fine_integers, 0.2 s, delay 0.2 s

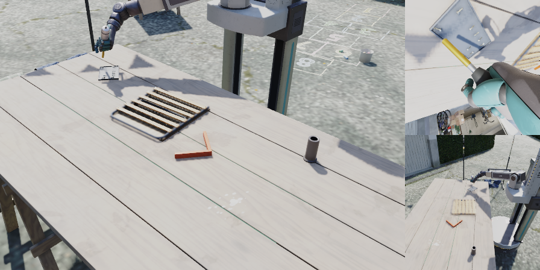R 631 -374 141, 95 -25 -17, 5 67 -74, 0, tips 36 65 102, 19 32 73, 6 29 74, -8 26 69, -21 27 70. Base. Camera 1573 1208 853, -61 -56 -56, -68 73 1
63058,-37389,14134,-5218,17327,-8038,0,3635,6530,10155,1916,3154,7346,585,2856,7409,-842,2569,6930,-2086,2695,6961,0,0,0

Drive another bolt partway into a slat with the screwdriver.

62419,-34636,12063,-8750,16960,-7477,0,3435,6841,10046,2016,3054,6446,486,2864,7309,-743,2869,5230,-1782,2804,4663,0,0,0
